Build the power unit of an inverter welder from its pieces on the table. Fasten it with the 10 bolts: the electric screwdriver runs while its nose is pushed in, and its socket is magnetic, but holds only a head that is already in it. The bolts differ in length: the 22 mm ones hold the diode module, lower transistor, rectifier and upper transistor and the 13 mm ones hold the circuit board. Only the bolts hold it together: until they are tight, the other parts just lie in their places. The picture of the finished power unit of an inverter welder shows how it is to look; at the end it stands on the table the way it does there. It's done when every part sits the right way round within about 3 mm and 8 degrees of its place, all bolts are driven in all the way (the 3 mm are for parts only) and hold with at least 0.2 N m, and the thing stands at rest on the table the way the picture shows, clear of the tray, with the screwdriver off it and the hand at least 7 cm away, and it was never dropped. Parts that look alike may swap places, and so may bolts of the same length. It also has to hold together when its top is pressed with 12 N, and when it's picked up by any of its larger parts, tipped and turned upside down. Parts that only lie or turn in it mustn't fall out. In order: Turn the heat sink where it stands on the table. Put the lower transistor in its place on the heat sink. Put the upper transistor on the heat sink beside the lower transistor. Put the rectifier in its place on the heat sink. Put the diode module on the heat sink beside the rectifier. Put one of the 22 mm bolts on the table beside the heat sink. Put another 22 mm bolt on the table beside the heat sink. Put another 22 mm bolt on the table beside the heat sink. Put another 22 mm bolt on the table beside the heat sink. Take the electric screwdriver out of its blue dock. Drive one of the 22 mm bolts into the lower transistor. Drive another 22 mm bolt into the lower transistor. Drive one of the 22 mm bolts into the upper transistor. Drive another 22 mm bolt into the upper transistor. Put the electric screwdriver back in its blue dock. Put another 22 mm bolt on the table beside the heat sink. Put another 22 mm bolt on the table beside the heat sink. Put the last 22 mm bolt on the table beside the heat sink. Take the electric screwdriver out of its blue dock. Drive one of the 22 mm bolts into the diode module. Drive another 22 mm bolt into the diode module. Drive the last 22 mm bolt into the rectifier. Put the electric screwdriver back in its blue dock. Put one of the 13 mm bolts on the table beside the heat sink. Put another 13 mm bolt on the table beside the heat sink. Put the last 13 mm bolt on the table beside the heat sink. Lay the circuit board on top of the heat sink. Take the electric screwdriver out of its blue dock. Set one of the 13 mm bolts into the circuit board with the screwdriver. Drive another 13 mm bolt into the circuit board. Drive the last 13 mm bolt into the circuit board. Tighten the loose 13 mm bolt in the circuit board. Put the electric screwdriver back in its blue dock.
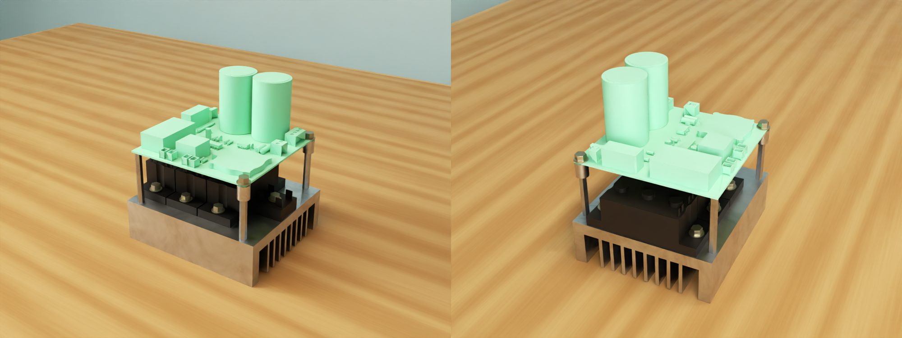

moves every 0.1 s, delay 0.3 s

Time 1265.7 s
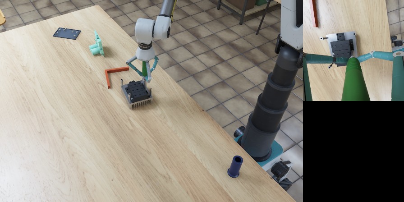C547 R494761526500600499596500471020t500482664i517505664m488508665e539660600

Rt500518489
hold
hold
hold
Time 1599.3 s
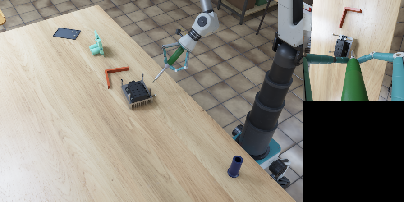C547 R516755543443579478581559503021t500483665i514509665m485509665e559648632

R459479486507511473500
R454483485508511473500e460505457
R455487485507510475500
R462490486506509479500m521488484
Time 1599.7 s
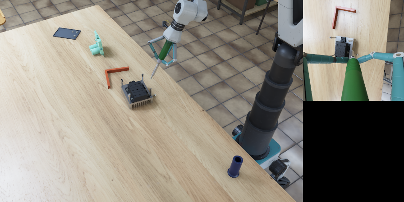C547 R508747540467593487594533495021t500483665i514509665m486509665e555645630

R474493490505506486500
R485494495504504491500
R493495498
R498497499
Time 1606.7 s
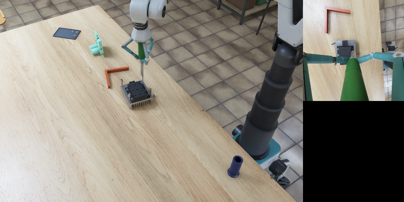C547 R490743536501600500598499482021t500482665i514508665m486508665e538648609

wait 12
Rm519487488
hold
hold
hold
hold
hold
hold
hold
hold
hold
hold
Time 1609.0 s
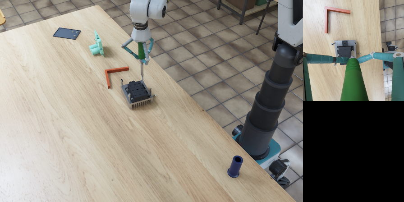C547 R490743536501600500598499482021t500482665i514508665m486508665e538648609

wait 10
R502499499
R502502499
R503508499
R503515498501501501500
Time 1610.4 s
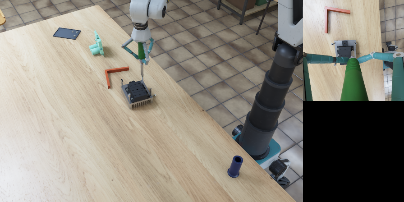C547 R490743536501600500598499482021t500482665i514508665m486508665e538648609

R503520498
R502520497
R502518498500500501500e498504496
R502513498
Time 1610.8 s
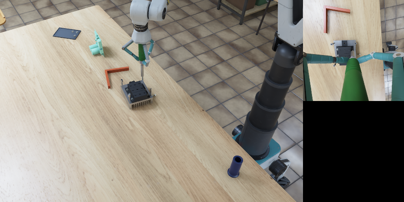C547 R491746536501600500598499481021t500482665i514508665m486508665e538649609

R502507500
hold
R502499500
hold
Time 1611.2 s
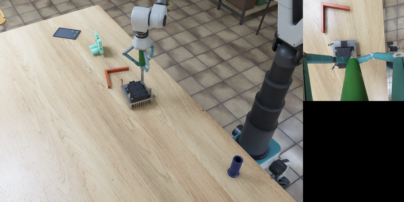C547 R491753535501600500598500481021t500482665i514508665m486508665e537651607

hold
hold
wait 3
Rm519487489
hold
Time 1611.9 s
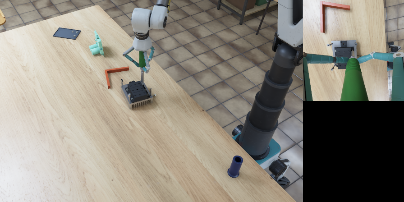C547 R491754535500600500598500481021t500482665i514508665m486508665e537651607

hold
Ri481488484
hold
hold
Rm518487489
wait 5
Rt500516490
hold
hold
hold
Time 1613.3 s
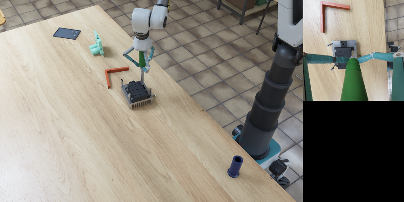C547 R491754535500600500598500481021t500482665i514508665m486508665e537651607

hold
hold
hold
hold
Rt500517490
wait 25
Rm519487488
hold
hold
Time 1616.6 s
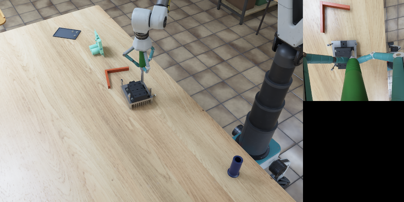C547 R491754535500600500598500481021t500482665i514508665m486508665e537651607

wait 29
R501499500
R501500500
hold
R502500499
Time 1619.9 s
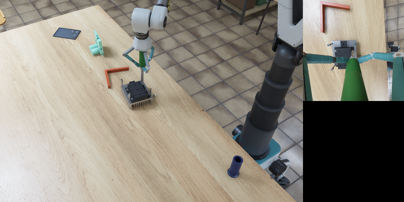C547 R491754535500600500598500481021t500482665i514508665m486508665e537651607

R502500499
R502501499
R502502500
hold
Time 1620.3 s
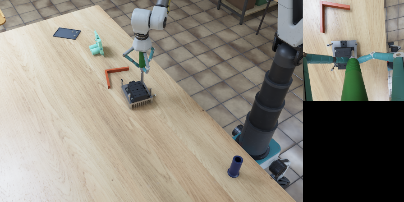C547 R491755535500600500598500481021t500482665i514508665m486508665e537651607

hold
hold
hold
hold
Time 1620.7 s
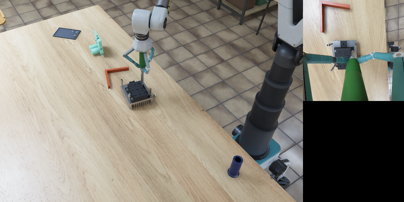C547 R491755535500600500598500481021t500482665i514508665m486508665e537651607

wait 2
R501500500
R501498500
R502496500
R502494500
R502493500
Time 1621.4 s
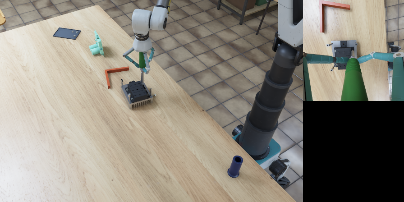C547 R491755535500600500598500481021t500482665i514508665m486508665e537651607

hold
hold
hold
hold
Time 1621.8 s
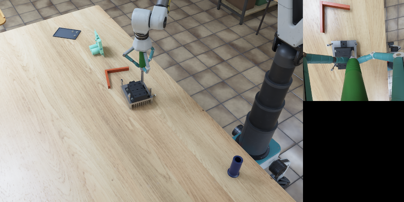C547 R491754535500600500598500481021t500482665i514508665m486508665e537651607

hold
hold
hold
hold
hold
hold
hold
hold
hold
hold
hold
Rm519486488
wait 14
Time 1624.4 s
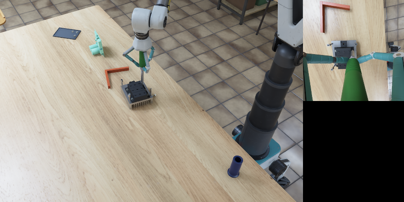C547 R491754535500600500598500481021t500482665i514508665m486508665e537651607

hold
hold
hold
hold
hold
hold
hold
Ri482488485
Rt500517491
hold
hold
hold
hold
hold
hold
hold
hold
hold
hold
hold
hold
hold
hold
hold
Rm519486487
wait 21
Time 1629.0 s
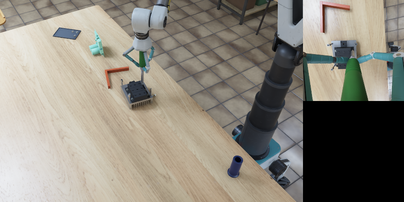C547 R491754535500600500598500481021t500482665i514508665m486508665e537651607

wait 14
Ri482488486
hold
R502498499
R502498498
R502499498
hold
R502500499
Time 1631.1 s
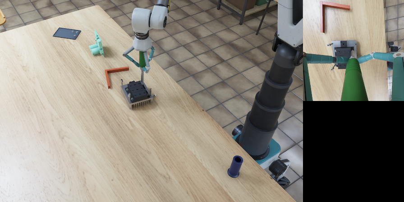C547 R491754535500600500598500481021t500482665i514508665m486508665e537651607

R502500500
R502501500
R501501500
R501501499
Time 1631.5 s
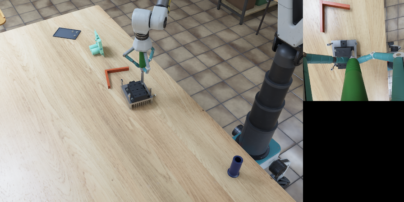C547 R491754535500600500598500481021t500482665i514508665m486508665e537651607

R501500499
hold
hold
hold
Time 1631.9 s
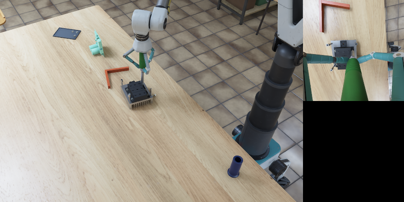C547 R491756535500600500598500481021t500482665i514508665m486508665e537652606

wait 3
R502498500
R501499500
R501501501
R501503501499500500500
R501504501498500499500
R501505501
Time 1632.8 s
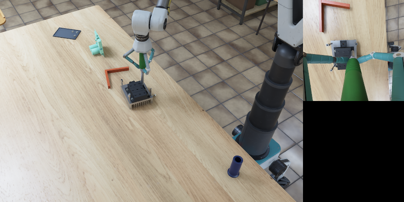C547 R491756535500600500598500481021t500482665i514508665m486508665e537652606

R501504501
R502503500
R502501499
hold
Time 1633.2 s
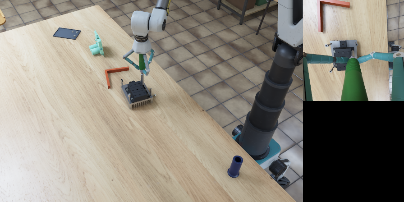C547 R491758535501600499598499481021t500482665i514508665m486508665e537652607

hold
R501500500
hold
hold
hold
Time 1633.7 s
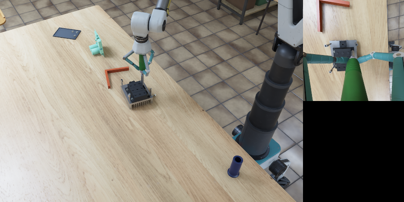C547 R491759535501600499598499481021t500482665i514508665m486508665e537653606

hold
hold
hold
hold
hold
hold
hold
Rt500517490
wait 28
Ri482488487
hold
hold
hold
hold
hold
hold
hold
Rm520486486
hold
hold
hold
hold
hold
hold
hold
hold
hold
hold
hold
hold
hold
hold
hold
hold
hold
hold
hold
hold
hold
hold
hold
hold
hold
hold
hold
Ri482489487
hold
hold
hold
hold
hold
hold
hold
R502501500
R502501500500501500500
hold
R502501499
R502502499
R502502500500501500500
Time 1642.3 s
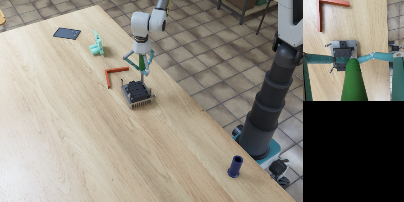C547 R491759535501600498598498481021t500482665i514508665m486508665e537653606

hold
hold
R502502500
R502502500500501500500
hold
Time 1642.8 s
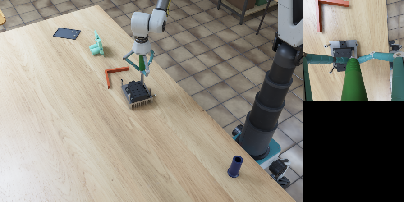C547 R491759535501600499598499479021t500482665i514508665m486508665e537653606

R502502500
R502502500500501500500
hold
hold
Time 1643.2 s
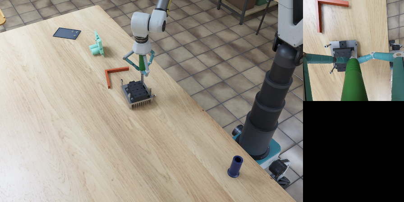C547 R491759535501600498598499479021t500483665i514508665m486508665e537653606

R502502500
R502502500500501500500
hold
R502502500
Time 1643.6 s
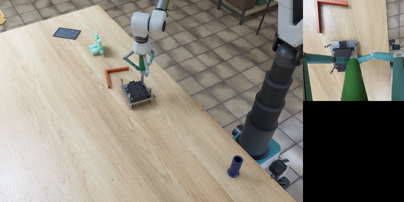C547 R491760535501600498598499478021t500483665i514508665m486508665e537653606

hold
R502502500500501500500
hold
R502502500
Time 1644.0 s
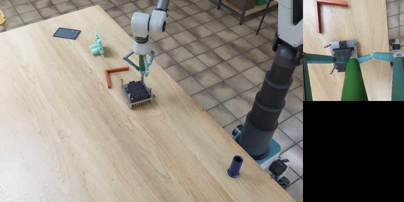C547 R491760535501600498597499477021t500483665i514508665m486508665e537653606

R502502500500501500500
hold
R502502500
hold
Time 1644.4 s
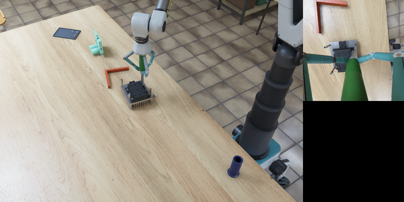C547 R491760535501600498597499476021t500483665i514508665m486508665e537653606

R502502500500501500500
hold
R502502500
hold
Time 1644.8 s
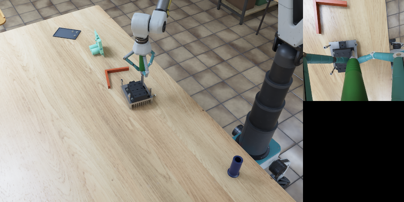C547 R491760535501600498597499475021t500483665i514508665m486508665e537653606

R502502500500501500500
hold
R503502499i482489488
hold
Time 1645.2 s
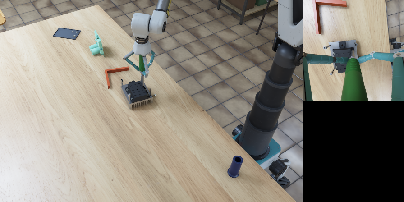C547 R491760535501600498597499475021t500483665i514508665m486508665e537653606

R503502500500501500500
R503502500
hold
R504502500
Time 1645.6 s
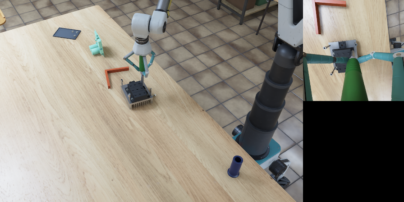C547 R491761535500600498596499474021t500482665i514508665m486508665e537654606

R504502500500501499500
Rt500516491
Rm519485486
R504502500t500517491i482490488
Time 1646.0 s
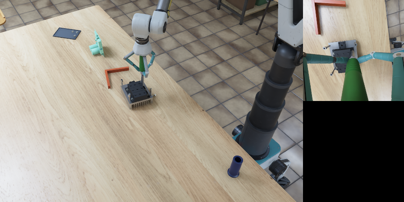C547 R491761535500600498596499473021t500482665i514508665m486508665e537654606

R503502500500501500500
hold
R503502500
R503502500500501499500
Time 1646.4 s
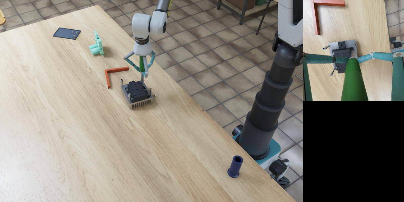C547 R491761535500600498596499472021t500482665i514508665m486508665e537654606

R503503500i481492488
hold
R504503501i478495488m516483486
R502497500500500500500m515482486
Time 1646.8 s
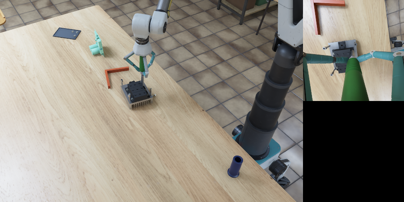C547 R491761535500600498596499472021t500482665i517505665m488509665e537654606

R501497500
Rt500517490
hold
hold
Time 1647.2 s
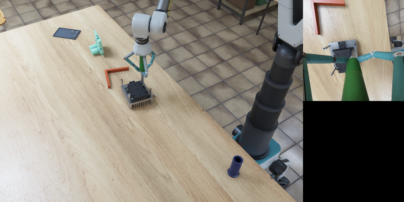C547 R491761535500600498596499472021t500482665i516507665m488508665e537654606

hold
hold
Ri479493487m517483485
hold
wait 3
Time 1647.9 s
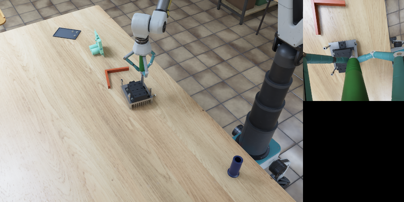C547 R491761535500600498596499472021t500482665i516507665m487508665e537654606

hold
hold
hold
hold
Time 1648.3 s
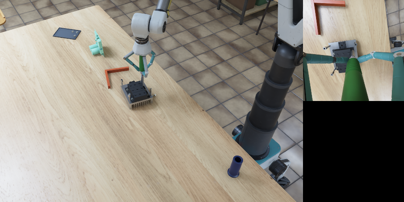C547 R491761535500600498596499472021t500482665i515508665m486508665e537654606

hold
hold
Rt500517491i479493487
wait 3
Ri480492487
hold
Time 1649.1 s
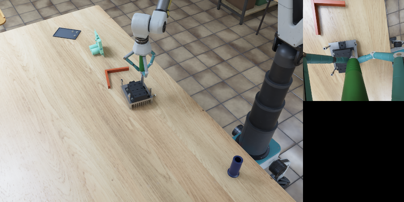C547 R491761535500600498596499472021t500482665i515508665m486508665e537654606

hold
hold
hold
hold
hold
hold
hold
hold
hold
hold
hold
Rm519485485
hold
hold
hold
hold
hold
hold
hold
hold
hold
hold
hold
hold
hold
hold
hold
Ri479491487
hold
hold
hold
hold
hold
hold
hold
hold
hold
hold
Rt500516491
hold
Rm519486485
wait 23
Ri479490486
Rm519487485
hold
hold
hold
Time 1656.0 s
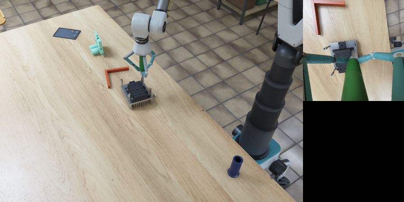C547 R491761535500600498596499472021t500482665i514508665m486508665e537654606

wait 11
R502497498
R502494498
R502490499
R502483499
R502475499m520487484
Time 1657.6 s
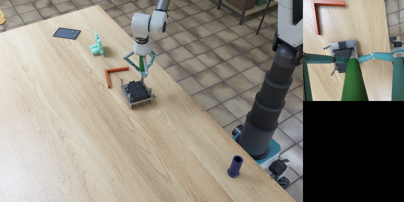C547 R491761535500600498596499472021t500482665i514508665m486508665e537654606

R505470499499499502500
R510468499499498504500
R519469498498495507500
R530473498497492511500
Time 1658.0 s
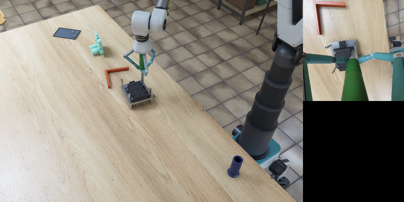C547 R491757535500600498596499472021t500482665i514508665m485508665e538652607

R541480497495489515500
R549492496495486518500
R552504496495485521500
R550515497495485522500t500516492
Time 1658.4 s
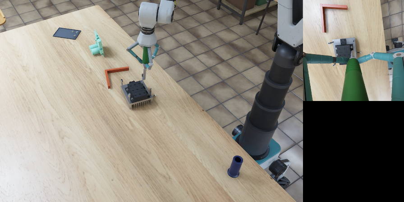C547 R495747534493600496597506476021t500482665i514508665m485508665e541649614

R545524500494486524500m520488485
R539531504494487525500i480489486
R534536506495488527500
R532538509496488529500
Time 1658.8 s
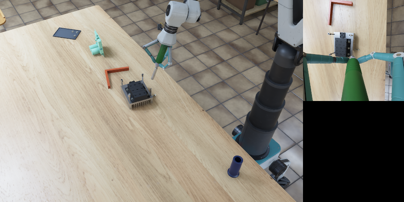C547 R509747532472595488596527491021t500482665i514509665m485508665e549648623

R531539510496488530500
R532539510497488532500e505541489
R531539510497489532500
R528538507497490531500t500515492
